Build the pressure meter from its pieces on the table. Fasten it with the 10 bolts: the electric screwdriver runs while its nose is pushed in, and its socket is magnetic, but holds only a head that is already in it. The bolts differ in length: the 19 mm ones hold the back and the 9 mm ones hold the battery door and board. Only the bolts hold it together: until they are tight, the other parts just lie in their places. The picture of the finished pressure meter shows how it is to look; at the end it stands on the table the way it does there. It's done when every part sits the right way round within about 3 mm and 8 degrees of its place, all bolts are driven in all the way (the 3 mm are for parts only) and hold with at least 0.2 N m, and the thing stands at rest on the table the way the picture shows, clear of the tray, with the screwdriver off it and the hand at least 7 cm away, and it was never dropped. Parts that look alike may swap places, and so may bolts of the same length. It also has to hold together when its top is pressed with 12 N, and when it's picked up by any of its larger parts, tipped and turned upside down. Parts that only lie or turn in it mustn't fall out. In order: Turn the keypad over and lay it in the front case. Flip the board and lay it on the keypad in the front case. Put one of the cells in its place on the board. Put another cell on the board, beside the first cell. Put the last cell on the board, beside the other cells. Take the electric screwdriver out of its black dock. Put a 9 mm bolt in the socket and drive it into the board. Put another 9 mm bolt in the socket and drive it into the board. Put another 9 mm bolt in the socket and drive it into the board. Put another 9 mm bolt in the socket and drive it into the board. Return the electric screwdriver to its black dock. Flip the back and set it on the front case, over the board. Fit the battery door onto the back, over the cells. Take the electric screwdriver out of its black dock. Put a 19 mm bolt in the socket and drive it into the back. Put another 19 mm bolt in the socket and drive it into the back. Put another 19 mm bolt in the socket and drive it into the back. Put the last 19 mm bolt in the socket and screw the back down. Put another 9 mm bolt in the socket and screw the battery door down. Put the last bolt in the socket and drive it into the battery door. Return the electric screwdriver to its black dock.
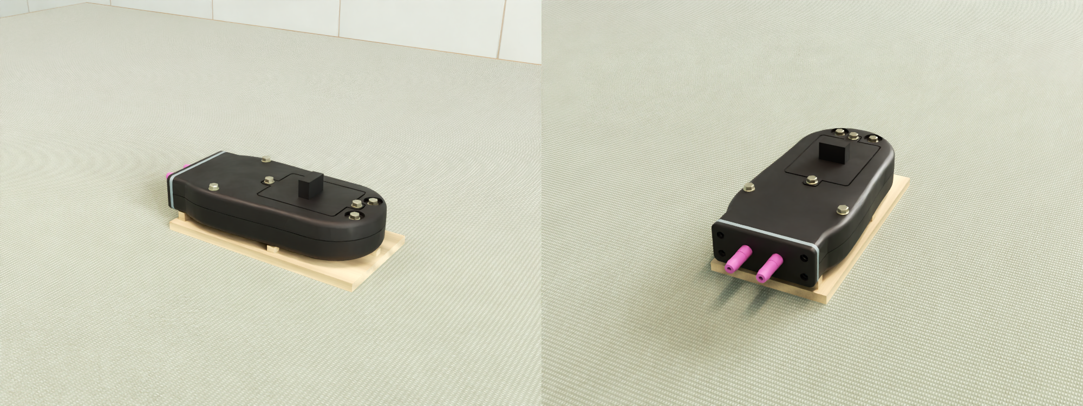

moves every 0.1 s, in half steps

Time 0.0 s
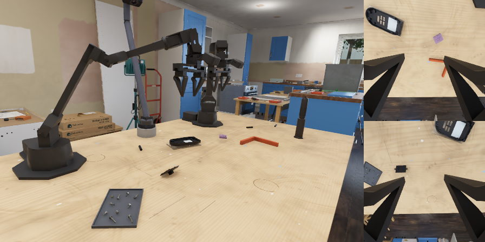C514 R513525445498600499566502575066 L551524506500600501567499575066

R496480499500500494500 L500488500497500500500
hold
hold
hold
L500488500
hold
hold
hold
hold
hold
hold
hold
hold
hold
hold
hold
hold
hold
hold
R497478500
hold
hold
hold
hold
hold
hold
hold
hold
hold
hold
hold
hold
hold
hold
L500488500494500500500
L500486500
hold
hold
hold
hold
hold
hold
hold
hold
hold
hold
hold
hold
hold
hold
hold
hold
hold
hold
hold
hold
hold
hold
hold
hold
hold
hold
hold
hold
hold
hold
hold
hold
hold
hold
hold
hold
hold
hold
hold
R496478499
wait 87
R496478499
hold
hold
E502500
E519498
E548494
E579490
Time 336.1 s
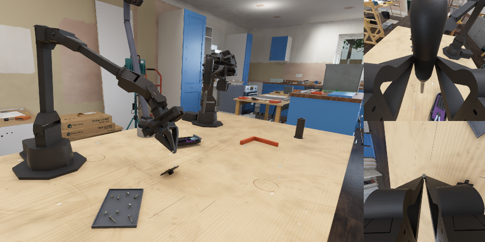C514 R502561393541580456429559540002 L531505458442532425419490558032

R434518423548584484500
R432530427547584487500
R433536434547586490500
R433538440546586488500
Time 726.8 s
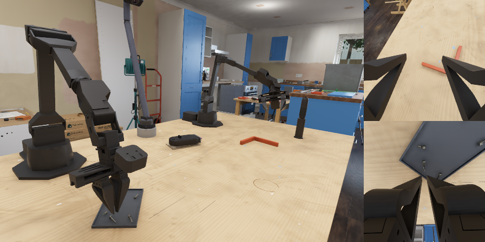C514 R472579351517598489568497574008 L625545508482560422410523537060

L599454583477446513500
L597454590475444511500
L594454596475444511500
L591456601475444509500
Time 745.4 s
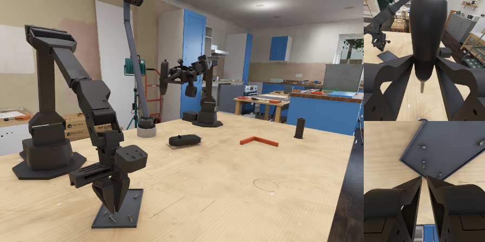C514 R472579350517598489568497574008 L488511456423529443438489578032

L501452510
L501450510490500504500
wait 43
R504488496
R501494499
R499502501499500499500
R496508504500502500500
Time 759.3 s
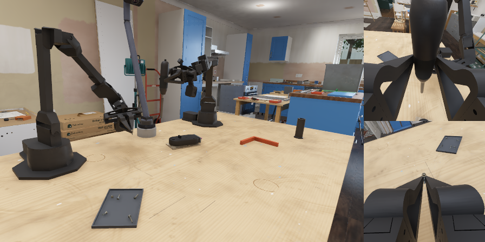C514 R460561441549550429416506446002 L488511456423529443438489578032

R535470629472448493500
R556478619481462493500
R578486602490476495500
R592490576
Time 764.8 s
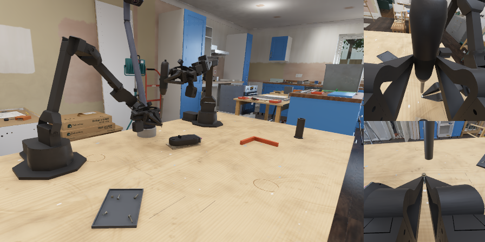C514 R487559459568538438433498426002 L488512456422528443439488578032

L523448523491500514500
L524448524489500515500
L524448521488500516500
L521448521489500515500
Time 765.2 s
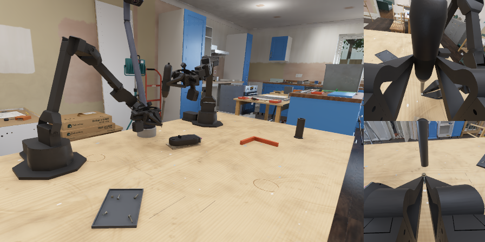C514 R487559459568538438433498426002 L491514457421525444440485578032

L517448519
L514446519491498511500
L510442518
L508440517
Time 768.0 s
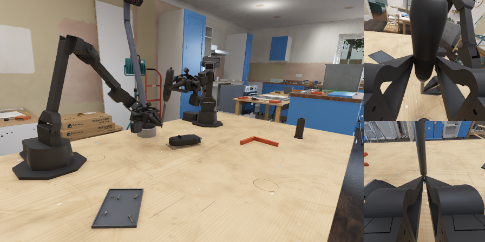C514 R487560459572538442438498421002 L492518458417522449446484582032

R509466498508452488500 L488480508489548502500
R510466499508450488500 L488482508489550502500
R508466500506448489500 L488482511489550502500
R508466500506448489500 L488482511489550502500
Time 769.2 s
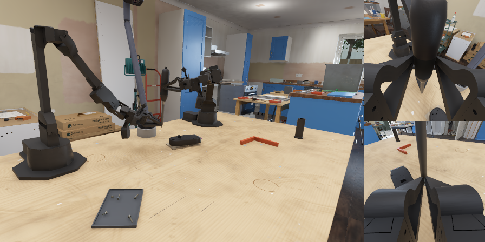C514 R488559459593536495494504400001 L488518461403523503502495600032

R502478490 L483422529
R503476492505504493500 L486418529489502502500
R503476492
hold
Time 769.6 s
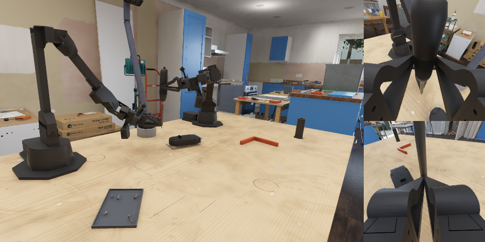C514 R488559459593536496494504400000 L487518461403525503502496600032

hold
hold
hold
hold
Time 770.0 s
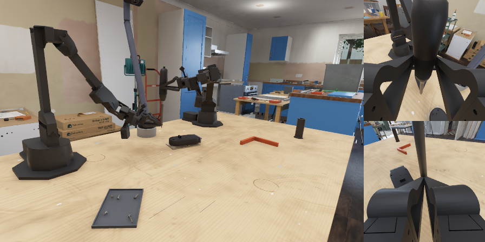C514 R488559459593536495493504400000 L486517461403526503502496600032

hold
hold
hold
hold
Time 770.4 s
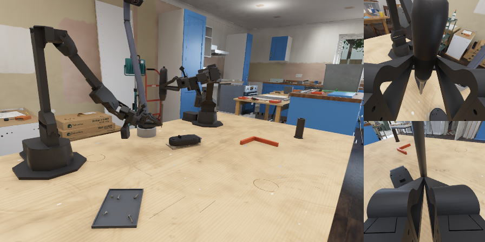C514 R488559459593536495493504400000 L486517461403526503502496600032

L493424525
R503478495
hold
hold
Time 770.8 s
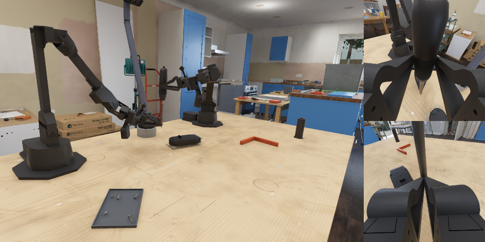C514 R488559459593536495493504400000 L486517461403526503502496600032

hold
hold
hold
hold
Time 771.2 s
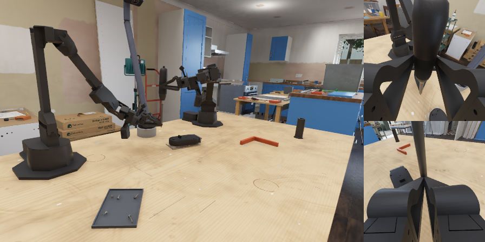C514 R488559459593536495493504400000 L486517462403525503502496600032

hold
hold
R503480497 L496432520
R504482502503500495500 L499446514
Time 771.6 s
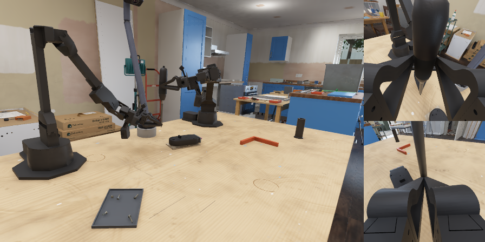C514 R488559459593536495493504400000 L486517462403525503502496600032

R505482503503500495516 L504456510491500505500
R505484503 L504458507
hold
hold
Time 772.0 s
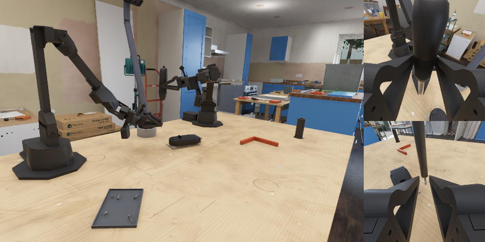C514 R488558459593535495493504400016 L486517462403525503502497600032

L502458509
hold
hold
hold
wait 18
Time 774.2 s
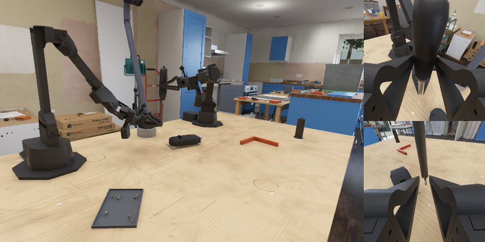C514 R488558459593535495493504400016 L486517462403525503502497600032

hold
hold
hold
hold
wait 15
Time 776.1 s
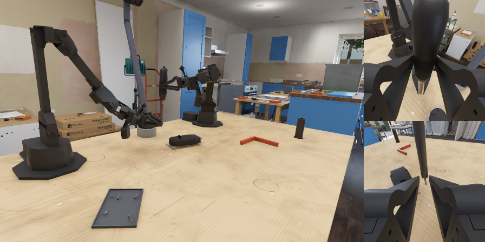C514 R488558459593535495493504400016 L486517462403525503502497600032

hold
hold
hold
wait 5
R491486502 L501456507493500504500
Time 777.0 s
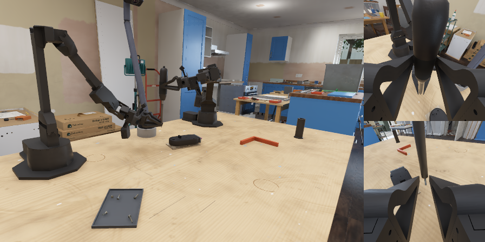C514 R488558459593535495493504400016 L486517462403525503502496600032

R474484501
R455484500 L500450506
R445482498 L498446507
R453478496504502496500 L497438511491498502500
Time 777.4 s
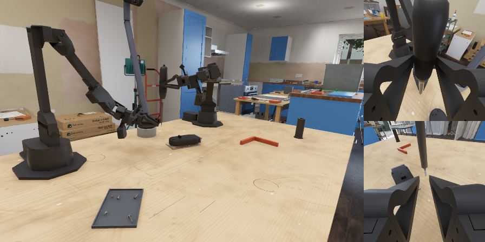C514 R483559459593535495493504400016 L486515462403525503502497600032

R472472493507504496484 L495430518491494502500
R492462483514514495500 L492426524490486501500
R507452472524526494500 L490424533490478498500
R515450454536542495500 L492426545489470494500
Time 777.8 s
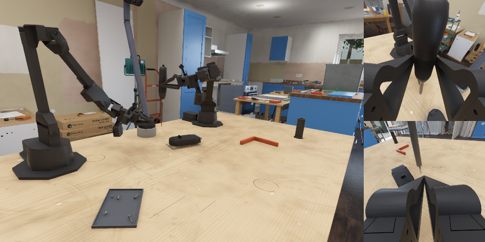C514 R480557457593536491488508401000 L486515461404527498496494600032

R521450436547556493500 L495444558488464489500
R517464420553570493500 L503470567491462487500
R511480410556578493500 L511494573491464484500
R502492409554582492500 L516508572492468483500
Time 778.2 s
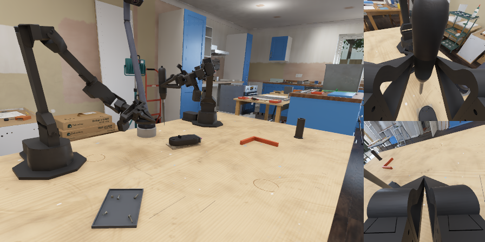C514 R482554446587540470457530415000 L486518468409535480477494597032

R494498412554584492500 L519514566492476485500
R486502418551584492500 L515510553491482490500
R480506424550584490500 L511500539
R473508430547584490500 L506500524492494500500
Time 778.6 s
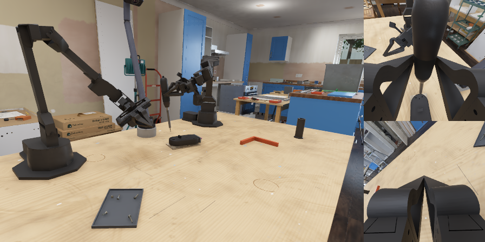C514 R480555432570549447428551453000 L488528475415544471466496594032

R467510436546586488500 L501504510496496501500
R462510445544586490500 L498498504497498503500
R456512454542586490500 L497490503
R454512463540584491500
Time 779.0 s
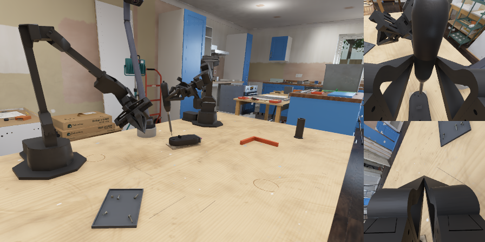C514 R473557423544561434421561502000 L489532476416545470465496594032

R452512473539584489500
R450510483537586491500 L496482501498498504500
R451510493536586492500
R459508505534586493500
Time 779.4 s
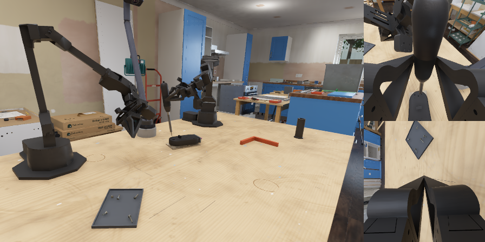C514 R466560419520571433432560543000 L489532476416545470465496594032

R473506521534586493500
R499502538534586493500
R528498558534586493500
R560498573536586495500
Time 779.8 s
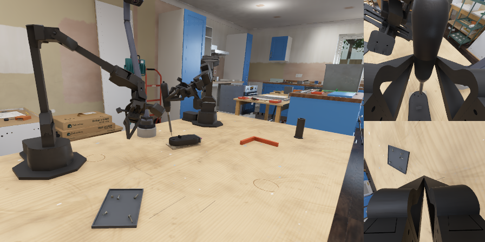C514 R462562423491584446467548581000 L489532476416545470465496593032

R585498583537586496500
R606500588538584498500
R617500589538582498500
R624502585538580501500
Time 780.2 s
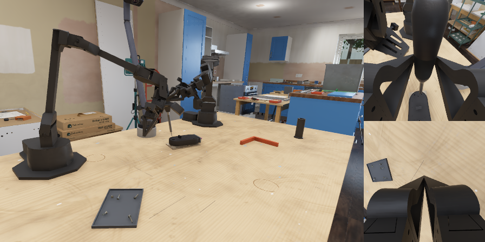C514 R476562437473592472509531595000 L489532476416545470465496593032

R629502578540576502500
R629500570539574505500
R630498561541570507500
R626496551542566508500
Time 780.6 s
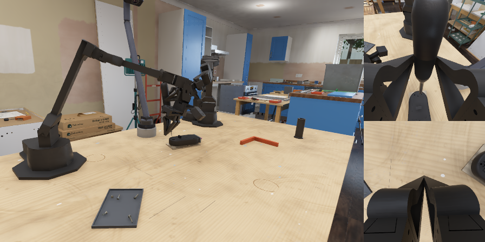C514 R492564447465594500542515589000 L489532476416545470465496593032

R624494542543562510500
R619492534542558511500
R612490523543554512500
R603488513543548512500
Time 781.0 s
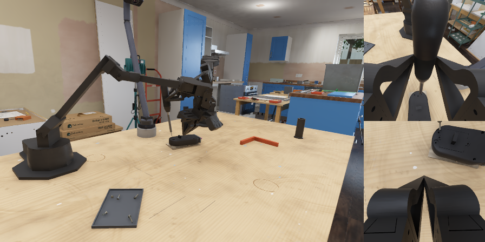C514 R512565454465587536572501569000 L489533476416545470465496593032

R590486505543542512500
R570486510539534511500
R548486524535526509500
R521478551528518507500
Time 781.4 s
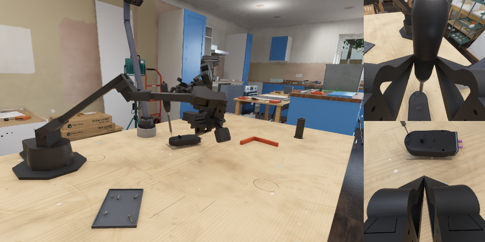C514 R523565456468576557584495553000 L489533476416545470465496593032

R495466582521512503500
R473466605513508499500
R452468618507504499500
R444462612504502496500
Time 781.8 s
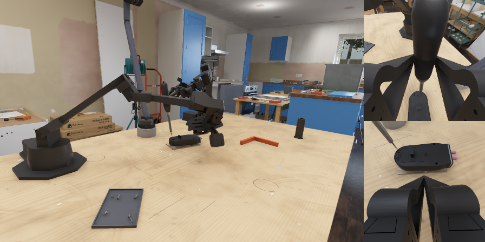C514 R521568469467567567589497546000 L489533476416545470465496593032

R445468595
R455480570502500493500
R470486548502500493500
R483496529502500493500
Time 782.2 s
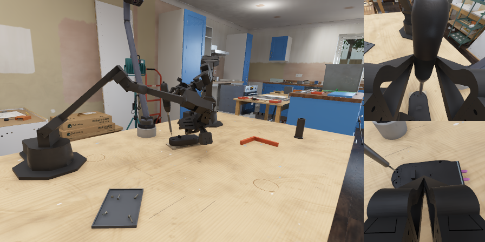C514 R513571481466567566589499546000 L489533476416545470465496593032

R492508515503502497500
R497506508501502499500
R498502504
hold
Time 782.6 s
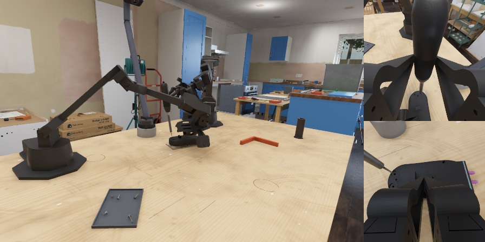C514 R512574482466566567589499546000 L489533476416545470465496593032

hold
hold
hold
hold
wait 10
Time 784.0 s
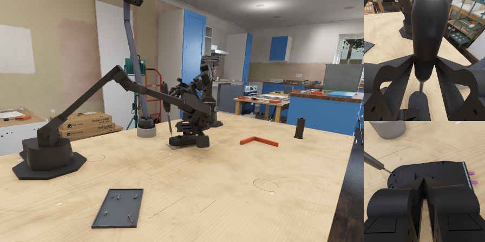C514 R512574483466566568589499545000 L489533476416545470465496593032

hold
hold
hold
hold
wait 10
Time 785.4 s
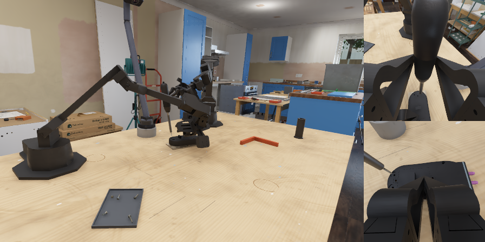C514 R512574483466566568589499545000 L489533476416545470465496593032

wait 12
L497476500
hold
hold
hold
hold
hold
hold
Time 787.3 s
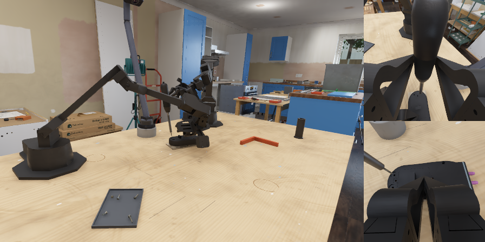C514 R512574483466566568589499545000 L489533476416545470465495593032

hold
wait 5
L499480499
L503486497500496506500
L506492495501496507500
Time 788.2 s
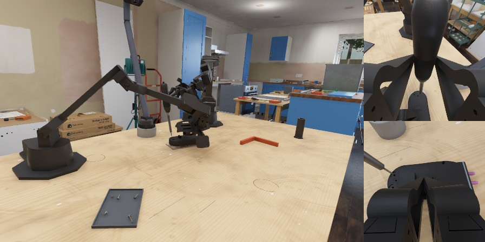C514 R512574483466566568589499545000 L489533476416545470465495593032

L507496496
L504500496500496506500
L501498499
L497496500498498504500
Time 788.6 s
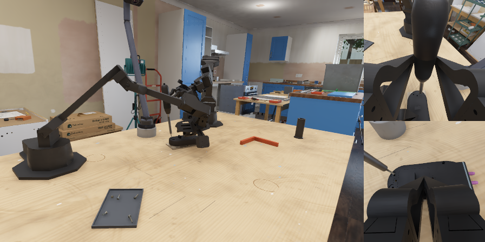C514 R512574483466565568589499545000 L489535476415544470464493593032

L497494500
L497492500
L497492500
L496490498
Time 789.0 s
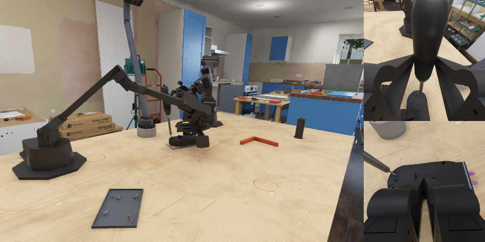C514 R512574483466565568589499545000 L489536476415544470464493593032

L495482494496500504500
L493478493494500503500
L493478493
L492478491
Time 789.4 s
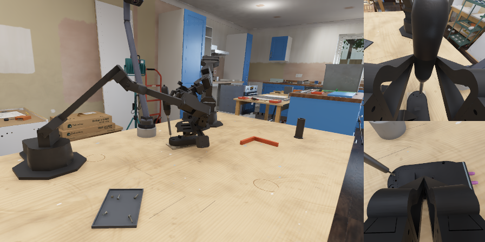C514 R512574483466565568589499545000 L489536476415543470464493593032

hold
L495468497491498505500
L501458504490500507500
L508452512488500511500
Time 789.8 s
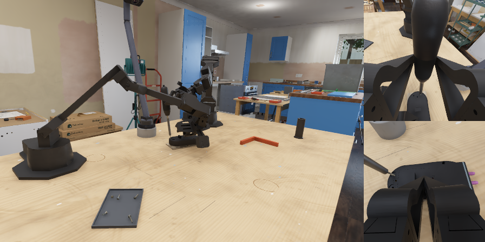C514 R512574483466565568589499545000 L489536475415543470464494593032

L516450518485500513500
L521448521484498515500
L523450520485498516500
L523448517485498516500
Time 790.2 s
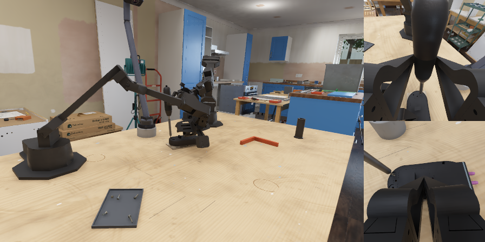C514 R512574483466565568589499545000 L491537477413538469464495593032

L523448517483498517500
L520448517483498517500
L518450514
L512450511487500512500
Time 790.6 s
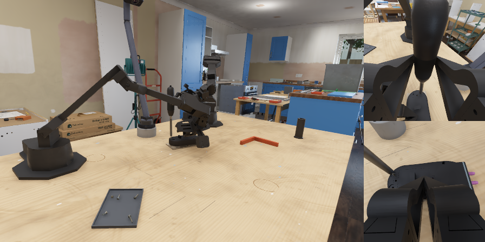C514 R512574483466565568589499545000 L494537478411532467464496593032

hold
hold
hold
hold
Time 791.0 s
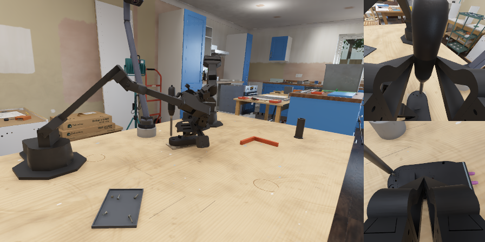C514 R512574483466565568589499545000 L495536479410530467465496593032

hold
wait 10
R501502499 L503466503496498504500
R500504497 L501486499498498504500
R502506496 L501496499
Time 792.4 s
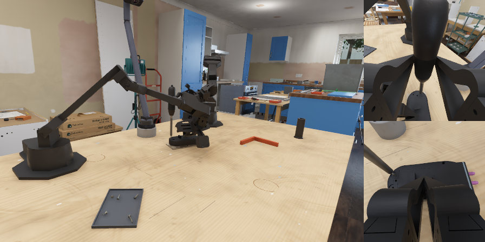C514 R512574483466565568589499545000 L495536479410529467464496593032

R502508496496500498500 L502502496500496503500
R500512494 L501514499501498501500
R500516494494500500500 L503522500503498497500
R499518493 L503524503504500496500
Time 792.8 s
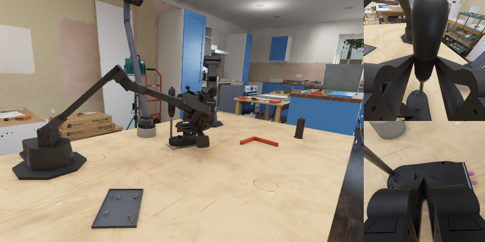C514 R512574483466566568589499545000 L495538479410529467464496593032

L503530506506500495500
L504536507506502492500
L505542509
L505546509508502491500
